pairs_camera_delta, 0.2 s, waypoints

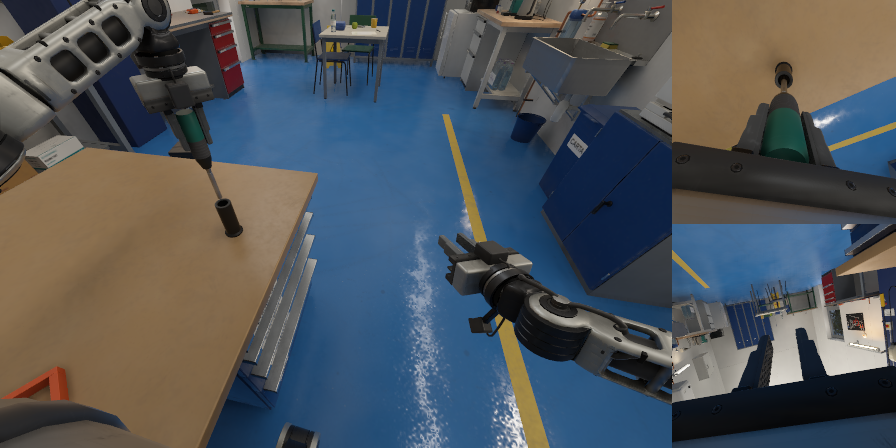R 229 33 492, -15 -44 89, -99 11 -11, 28. L -284 -169 512, 0 71 71, 78 -45 44, 34. Base. Head 14 45. Camera 510, 0 -71 -71

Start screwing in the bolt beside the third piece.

R: position x=+0 y=+0 z=+0 rotation rx=+0.0 ry=+0.1 rz=+0.5 | L: position x=+1 y=-23 z=-25 rotation rx=-0.3 ry=-0.2 rz=+0.3 grip=-34 | base forward=+0 left=+0 turn_left=+0.0
